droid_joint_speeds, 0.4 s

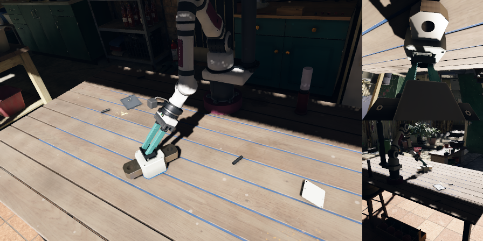R joints -6 35 130 -143 39 -25, 448 -56 87, 62 -35 -70, 50 87 0, 26. Camera 872 454 650, -63 -51 -59, -54 83 -14

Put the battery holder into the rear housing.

[-0.01, 0.04, 0.00, -0.04, 0.02, 0.03, 0.60]
